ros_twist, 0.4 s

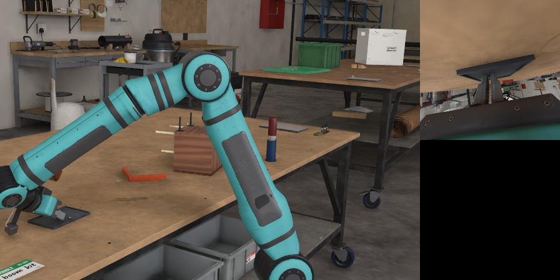R 599 323 18, 9 -81 -57, 99 11 0, 6. Base. Camera -501 1337 555, 51 -83 -21, -85 -53 3

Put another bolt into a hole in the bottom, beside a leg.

twist: {linear: {x: -0.004, y: -0.036, z: 0.182}, angular: {x: 0.43, y: 0.07, z: 0.02}}
gripper: {position: 0.000}
cmd_vel: {linear: {x: 0.000, y: 0.000}, angular: {z: 0.000}}
